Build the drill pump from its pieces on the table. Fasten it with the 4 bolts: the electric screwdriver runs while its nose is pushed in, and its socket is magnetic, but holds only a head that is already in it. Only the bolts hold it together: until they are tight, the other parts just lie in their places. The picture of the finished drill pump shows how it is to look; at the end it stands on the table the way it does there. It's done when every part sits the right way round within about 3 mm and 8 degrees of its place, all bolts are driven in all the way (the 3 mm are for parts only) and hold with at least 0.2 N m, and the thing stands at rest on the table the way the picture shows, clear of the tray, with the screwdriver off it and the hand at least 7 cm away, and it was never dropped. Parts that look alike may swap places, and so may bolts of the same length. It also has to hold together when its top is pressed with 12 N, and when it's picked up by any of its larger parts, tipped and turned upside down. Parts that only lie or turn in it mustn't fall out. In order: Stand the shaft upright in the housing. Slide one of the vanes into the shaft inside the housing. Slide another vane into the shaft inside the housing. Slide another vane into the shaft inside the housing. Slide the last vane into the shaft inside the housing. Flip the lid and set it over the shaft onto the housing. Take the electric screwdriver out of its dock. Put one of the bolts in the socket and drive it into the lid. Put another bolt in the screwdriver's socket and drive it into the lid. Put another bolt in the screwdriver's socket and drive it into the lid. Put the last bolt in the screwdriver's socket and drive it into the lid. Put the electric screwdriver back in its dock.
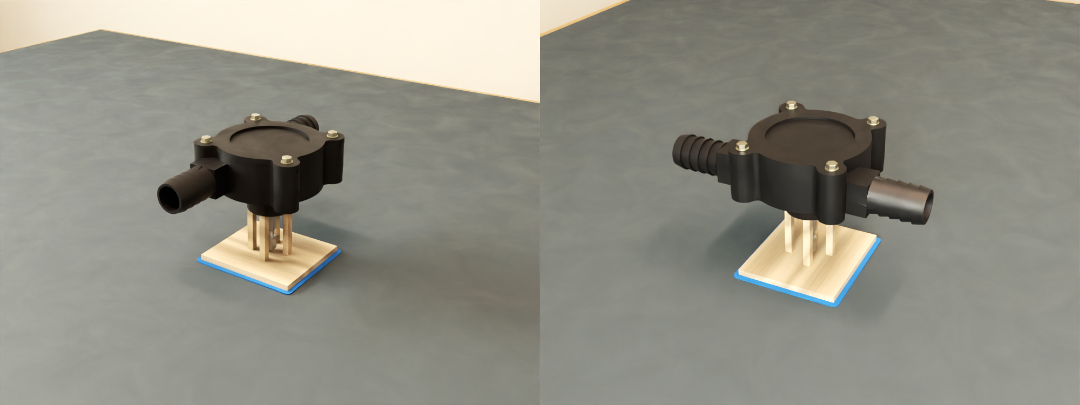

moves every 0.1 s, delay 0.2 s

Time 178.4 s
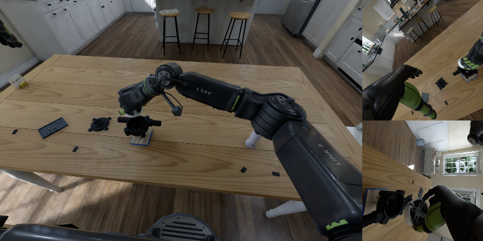C550 R453598349459575553422501438041t515507624i516581626m506545563r490543556l478542551e558566309 L399537328500600500490500400096t515512623i521394624m504394625r487393622l472396602e370535251 E506550

Rt500505500i500497500m500499503r500499502l501499502
Rt500504500i500497500m500499504r500499503l501499503
Rt500505500i500496500r500499503
Rt500506500
Rt500508500i500494500
Rm500500499r500500499l500500499
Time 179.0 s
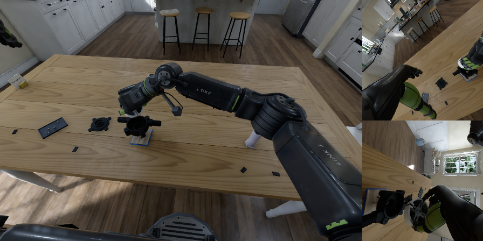C550 R453598349459575553422501438040t516508625i516581626m506544567r490542560l479541554e558566309 L399537328500600500490500400096t515512623i521394624m504394625r487393622l472396602e370535251 E506550

Ri500493499r500501498
Rt499508499m500501498
Rr500501498l500501499
Ri500494500
Rt500507500i500496500
Rt500505500i500498500m500499501r500499501l500499501
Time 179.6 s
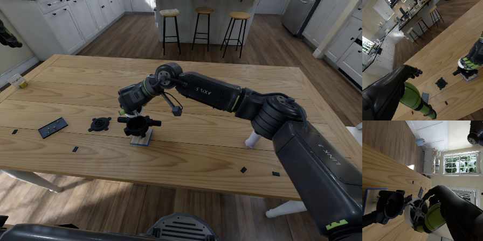C550 R453598349459575553422501438041t516507624i515580625m506545565r490543557l478541552e558566309 L399537328500600500490500400096t515512623i521394624m504394625r487393622l472396602e370535251 E506550

Rt500504500i500498500m500499502r500499503l501499502
Rt499503500i500499500m500499503r500499503l501499503
Rm500500504r500499503
Rt499502500i500499500r500499503l500499502
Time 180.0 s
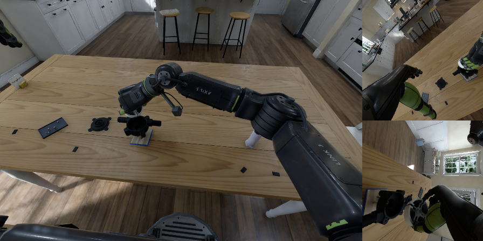C550 R453598349459575553422501438040t516507624i515581625m506544566r490542559l479541554e558566309 L399537328500600500490500400096t515512623i521394624m504394625r487393622l472396602e370535251 E506550

Rt499503500m500500503l500499502
Rt499504500i500498500m500500501
Rt499506500i500496500r500500499l500501500
Rm500500498l500501498
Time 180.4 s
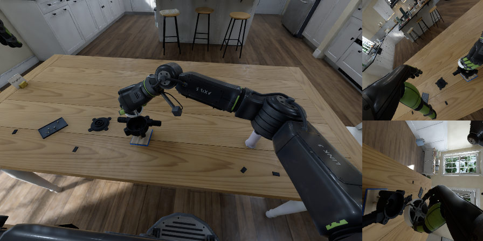C550 R453598349459575553422501438040t516507625i515581626m506544570r490541562l479540556e558566309 L399537328500600500490500400096t515512623i521394624m504394625r487393622l472396602e370535251 E506550

Rm500500497r500501498
hold
hold
hold
Ri500497500
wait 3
Ri500496500
hold
Rr500500499
hold
R500498499499500499500
R500498499496500497500e492491502
